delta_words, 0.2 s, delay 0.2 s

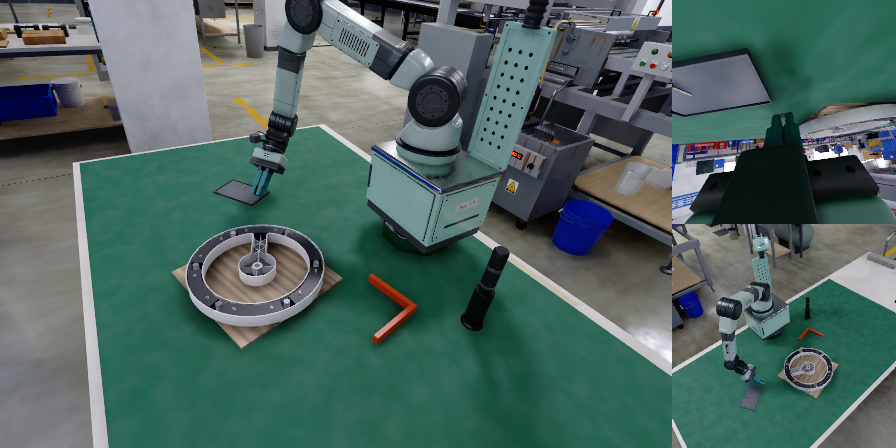R -196 567 935, -28 74 -62, 91 0 -41, 6. Camera 616, 4 58 81, 100 -6 0

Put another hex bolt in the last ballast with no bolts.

R right 37 up 19 near 60 tipaway 15 tipright 7 close 6
